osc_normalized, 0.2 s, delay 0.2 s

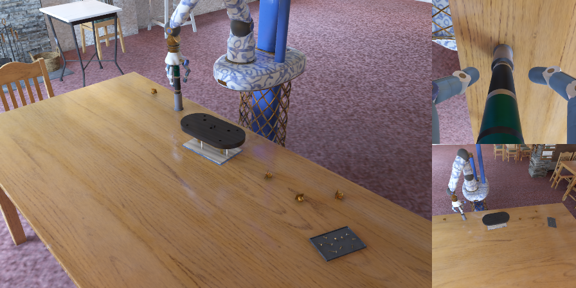R 376 -127 153, 0 2 -100, 86 -50 -1, 66, tips 0 -41 147, 35 20 146, -35 20 147. Base. Camera 1458 1300 933, -58 -61 -54, -73 69 0

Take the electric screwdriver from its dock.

[0.000, 0.000, 0.000, 0.000, 0.000, 0.000, 0.20, 0.000, 0.030, 0.000, -0.023, -0.015, 0.000, 0.030, -0.020, 0.000, 0.000, 0.000, 0.000]
